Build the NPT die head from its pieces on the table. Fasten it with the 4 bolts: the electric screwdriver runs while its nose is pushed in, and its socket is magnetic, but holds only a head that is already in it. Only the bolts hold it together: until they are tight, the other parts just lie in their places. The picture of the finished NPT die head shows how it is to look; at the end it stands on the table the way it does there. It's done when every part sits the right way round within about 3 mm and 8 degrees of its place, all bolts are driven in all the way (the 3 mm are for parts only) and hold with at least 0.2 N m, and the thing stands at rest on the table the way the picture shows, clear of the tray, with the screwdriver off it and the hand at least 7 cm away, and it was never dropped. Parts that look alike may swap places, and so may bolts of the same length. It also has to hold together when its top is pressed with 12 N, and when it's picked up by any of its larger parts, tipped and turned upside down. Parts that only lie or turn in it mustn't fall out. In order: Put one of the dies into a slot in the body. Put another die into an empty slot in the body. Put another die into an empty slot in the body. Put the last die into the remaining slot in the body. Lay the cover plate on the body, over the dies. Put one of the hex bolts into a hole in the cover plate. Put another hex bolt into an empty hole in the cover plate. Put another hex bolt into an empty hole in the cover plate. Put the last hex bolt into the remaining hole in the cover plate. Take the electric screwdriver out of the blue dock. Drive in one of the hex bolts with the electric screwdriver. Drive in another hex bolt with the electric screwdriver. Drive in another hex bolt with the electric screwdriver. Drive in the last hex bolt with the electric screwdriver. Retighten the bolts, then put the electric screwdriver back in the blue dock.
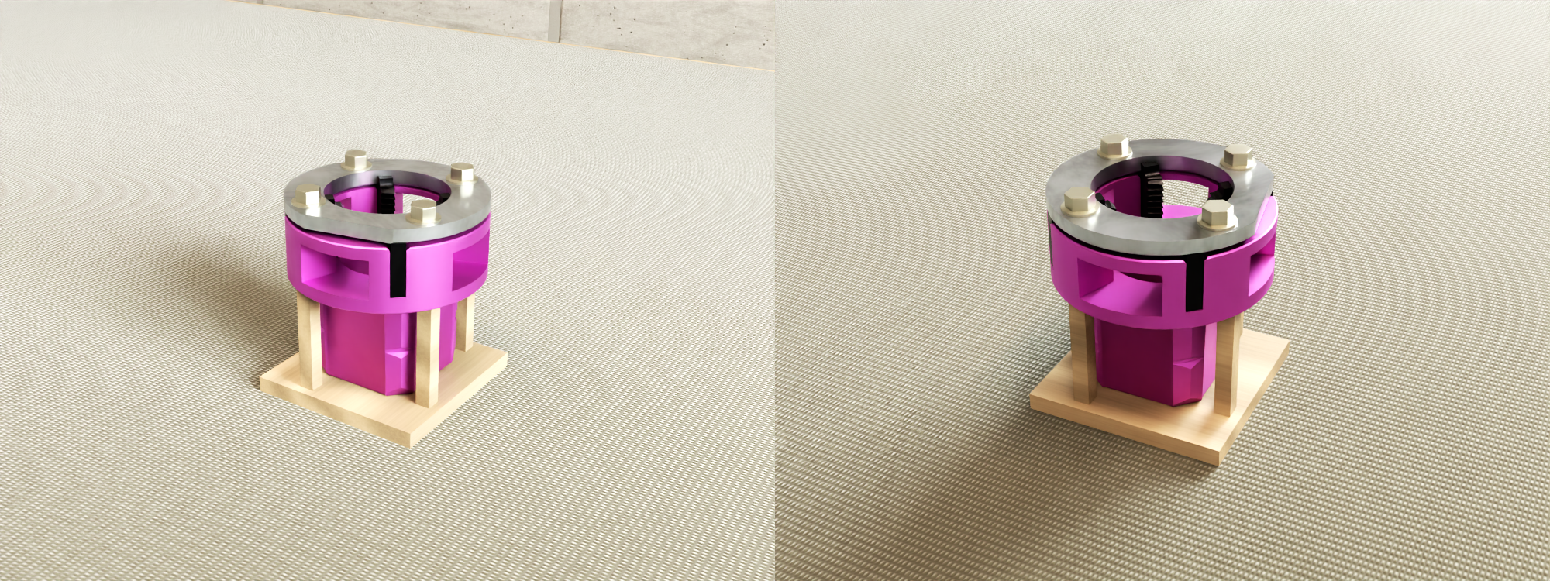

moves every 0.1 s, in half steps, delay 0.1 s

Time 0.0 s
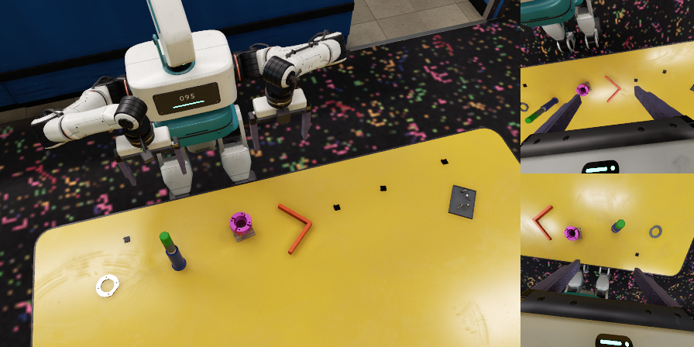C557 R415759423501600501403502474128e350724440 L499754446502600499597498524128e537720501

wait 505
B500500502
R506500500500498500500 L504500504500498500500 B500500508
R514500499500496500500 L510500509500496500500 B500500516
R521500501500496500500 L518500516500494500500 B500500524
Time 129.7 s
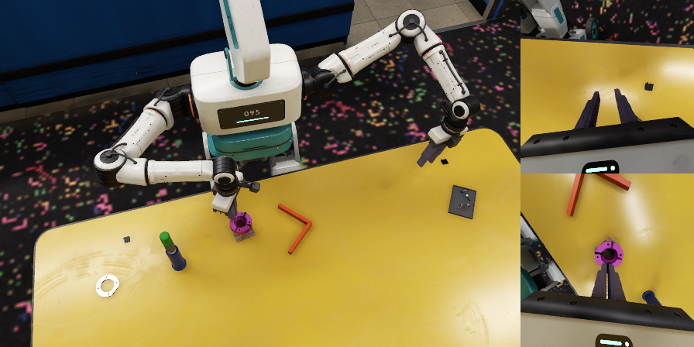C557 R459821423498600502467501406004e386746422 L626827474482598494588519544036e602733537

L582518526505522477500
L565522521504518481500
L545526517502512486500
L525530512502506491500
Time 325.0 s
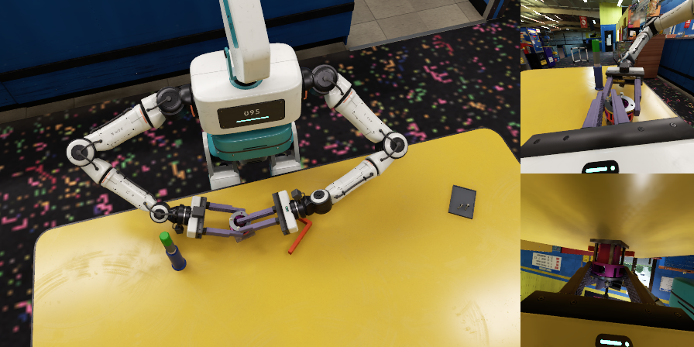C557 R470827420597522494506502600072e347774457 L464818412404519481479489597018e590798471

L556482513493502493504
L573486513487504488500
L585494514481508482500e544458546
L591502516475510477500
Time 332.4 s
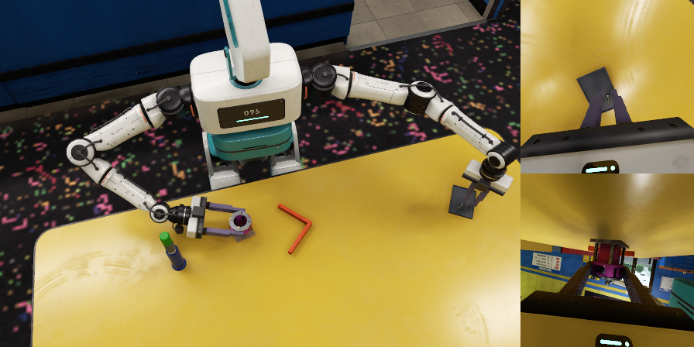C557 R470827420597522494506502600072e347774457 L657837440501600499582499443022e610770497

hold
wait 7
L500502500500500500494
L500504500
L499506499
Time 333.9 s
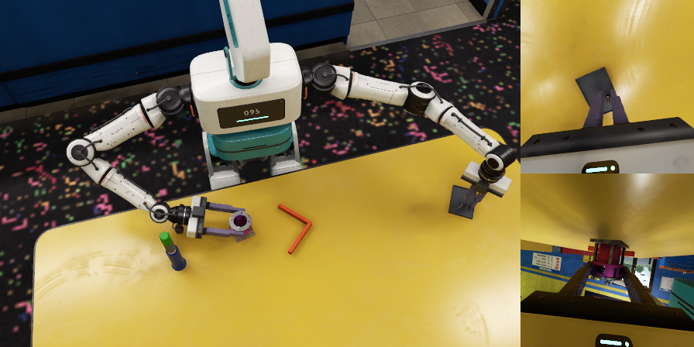C557 R470827420597522493506502600072e347774457 L657840440501600499582499443016e610771497

L500508500500500500500
L500506500e502494504
L500504500
hold
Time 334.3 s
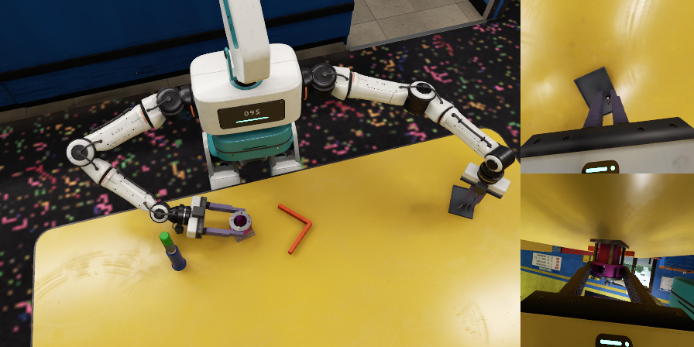C557 R470827420597522494506502600072e347774457 L657842440500600499582499442016e610771498

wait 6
L501502501500500500484
hold
hold
hold
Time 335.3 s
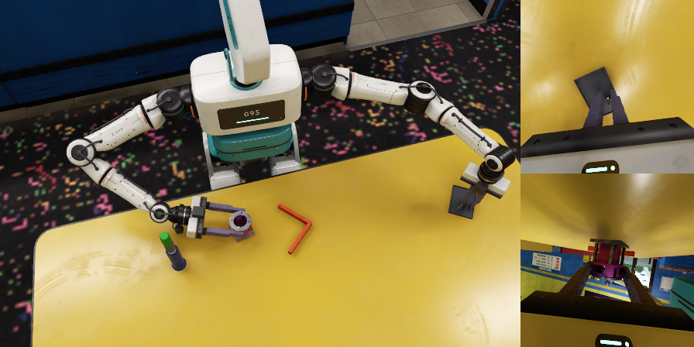C557 R470827420597522494506502600072e347775458 L657841440500600498582499442015e610770498

hold
hold
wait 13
L499498499
L499488499
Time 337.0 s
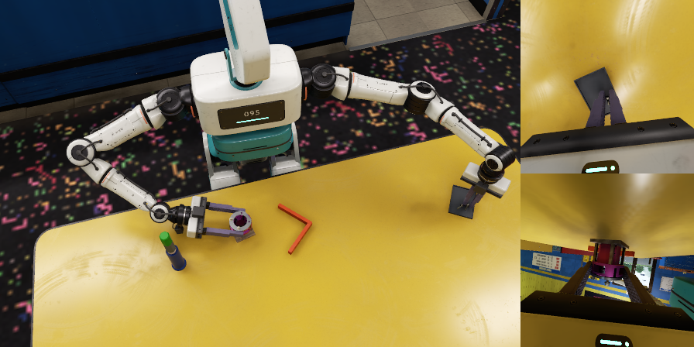C557 R470827420597522494506502600072e347775458 L657841440500600498582499442011e610770498

L496476499500498500500
L487468499500494503500
L469464498500490506500
L447466495500482511500
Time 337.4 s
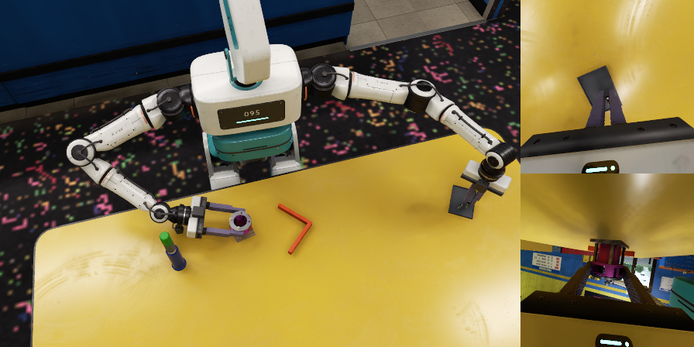C557 R470827420597522494506502600072e347775458 L656837440500600499583499444011e611769499

L428472496501474517500
L411482499502468521500
L401488498502466524500
L396488494504464525500
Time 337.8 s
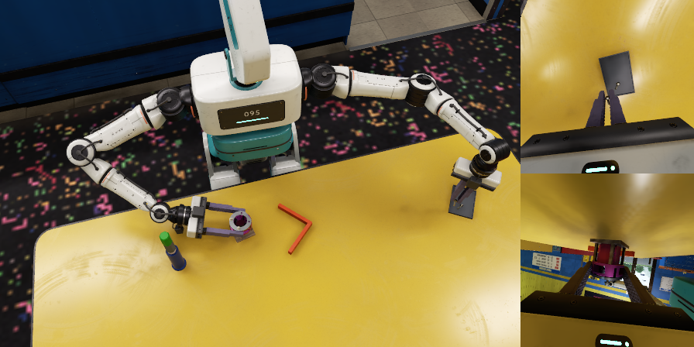C557 R470827420597522494506502600072e347775458 L640831439490599498592509461011e612768504

L392486493505462527500
L389486493508464527500
L391486492509464525500
L394484492511464526500
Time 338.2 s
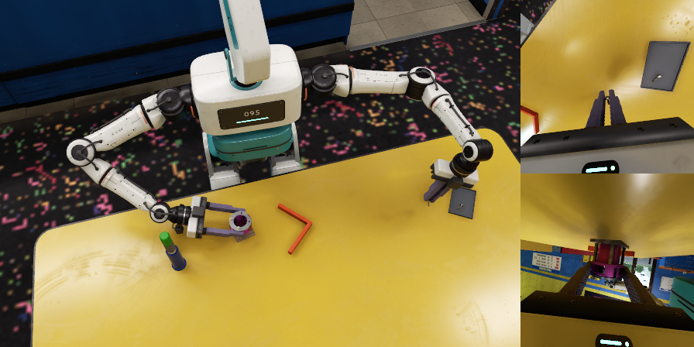C557 R470827420597522494506502600072e347775458 L616828438473596497596527488011e612766510

L395484493512466528500
L395488490514466526500
L398490490514466526500e500492506
L399490491514466526500
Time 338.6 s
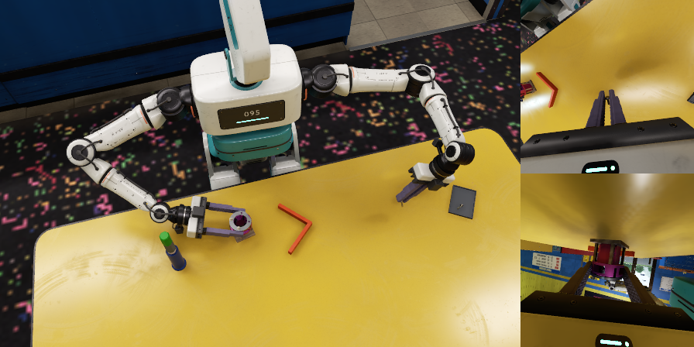C557 R470827420597522494506502600072e347775458 L592824436457590496589543517011e612766512

L399490491517468526500
L398490490519470526500
L395488490521470527500
L394488492522470526500
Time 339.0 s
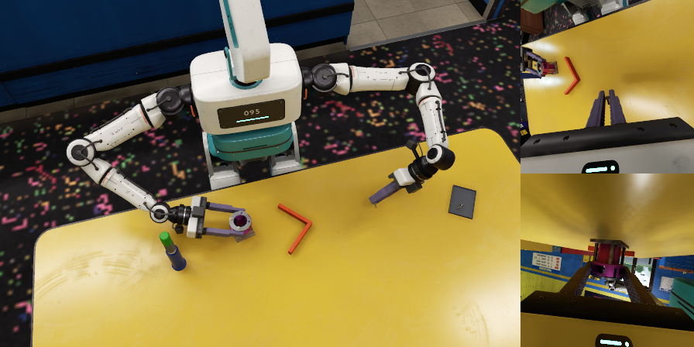C557 R470827420597522494506502600072e347774457 L570822434442581495572554544011e612766512

L396490491522472526500
L399488491522474526500
L399486491525474526500
L401482490527476527500
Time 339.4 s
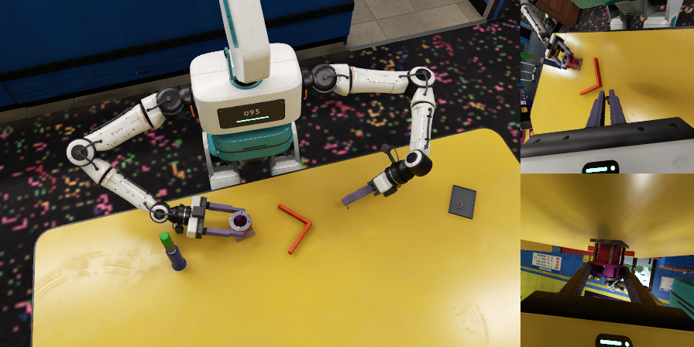C557 R470827420597522494506502600072e347774457 L546819433428569494549556567011e612768510

L402480491527478527500
L401480493528478526500e496514475
L399482494528478526500
L399482494528480526500
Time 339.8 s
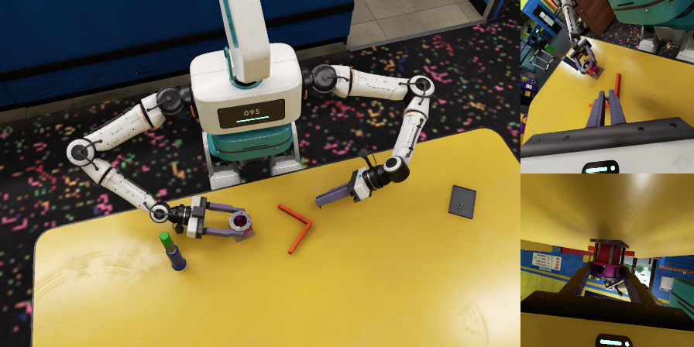C557 R470827420597522494506502600072e347774457 L524814431417555494525546585011e611772504

L401484493531482526500
L401482490531484526500
L399482491532486527500e482532448
L399482494532488527500
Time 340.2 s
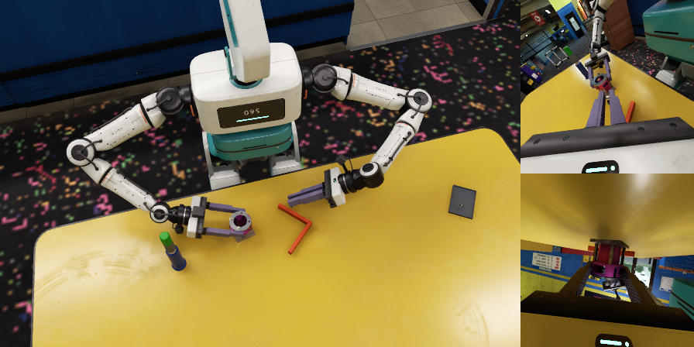C557 R470827420597522494506502600072e347774457 L501810429409540494505528596011e608779496

L406486495528488523500
L415492498523490519500
L425500496518494513500
L435512494512496508500
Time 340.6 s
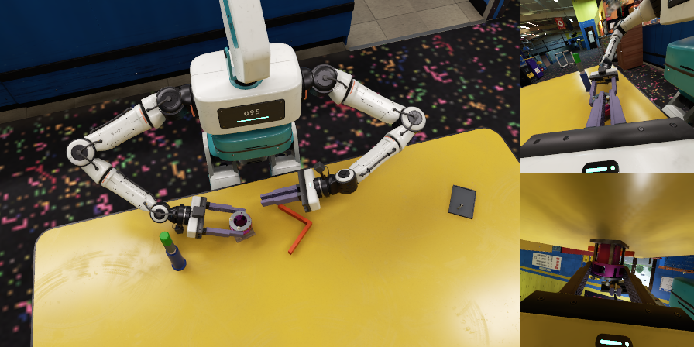C557 R470827420597522494506502600072e347774457 L480807429403524493494505600011e603787484

L446520494506498505500
L456522495
L467520494
L479518497
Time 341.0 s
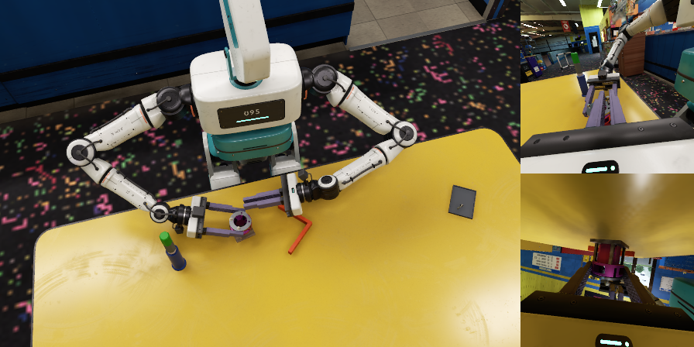C557 R470827420597522494506502600072e347774457 L467810427402520493493499600011e596793476

L490516499
L497512500
L500508500
L500506500
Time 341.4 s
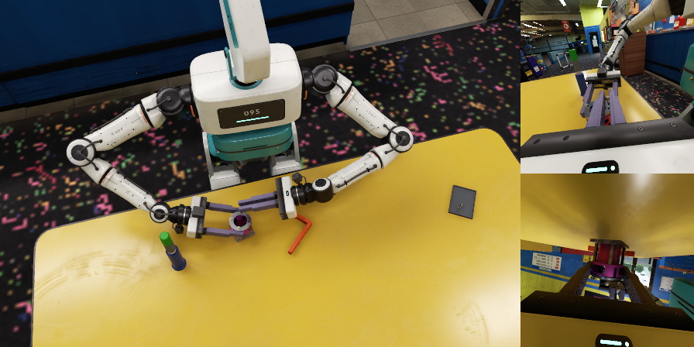C557 R470827420597522494506502600072e347774457 L464814427402520493493499600011e594795475

hold
hold
hold
hold
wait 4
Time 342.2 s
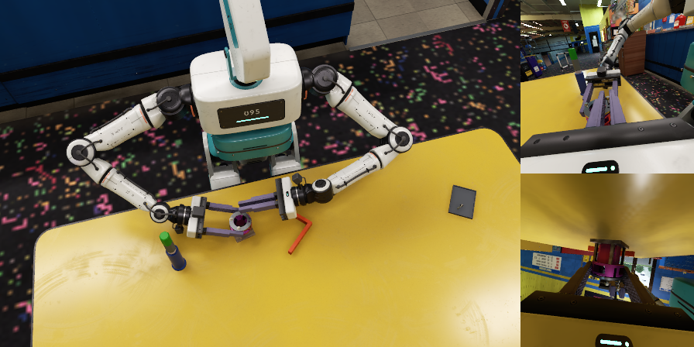C557 R470827420597522494506502600072e347774457 L464815427402520493493499600011e594795475

hold
hold
hold
hold
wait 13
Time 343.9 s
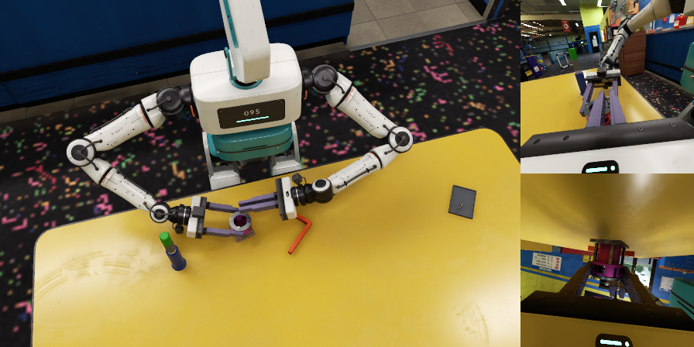C557 R470827420597522494506502600072e347774457 L464815427402520493493499600011e594795475

hold
hold
hold
hold
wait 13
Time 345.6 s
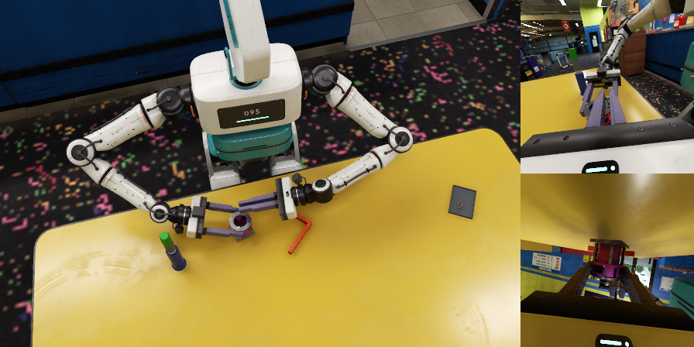C557 R470827420597522494506502600072e347774457 L464815427402520493493499600011e594795475

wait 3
L501504499
L501506496
L501506499
hold
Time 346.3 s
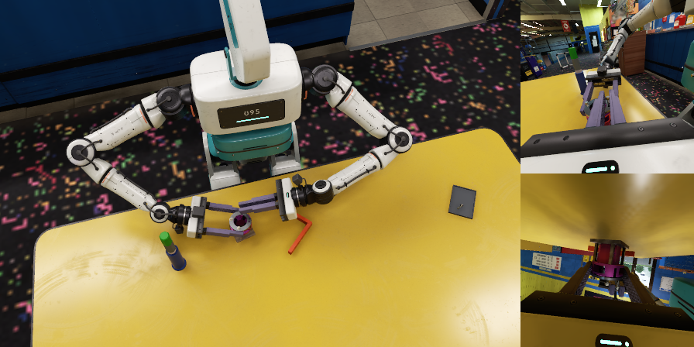C557 R470827420597522494506502600072e347774457 L464815427402520493493499600011e594796475

L501502499
hold
L499502499
L497504500
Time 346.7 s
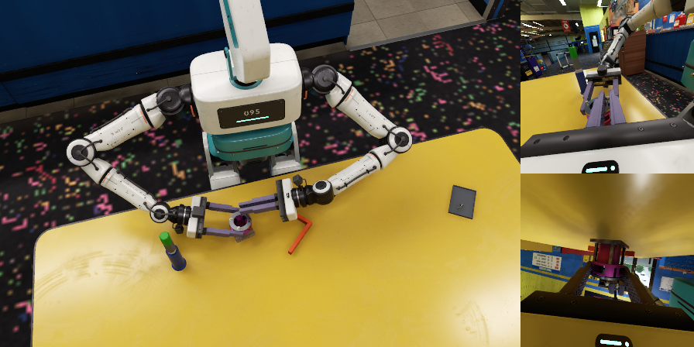C557 R470827420597522494506502600072e347774457 L464816426402520493493499600011e593796475

L500504500
hold
L501502501
L501504501
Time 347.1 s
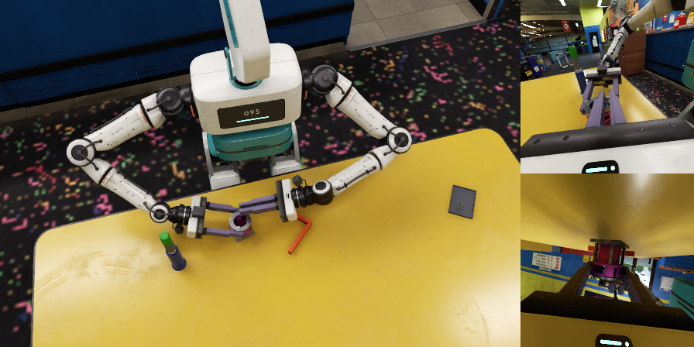C557 R470827420597522494506502600072e347774457 L464816426402520493493499600011e593797475

L500504500
L500504500
L500506500
L500508500
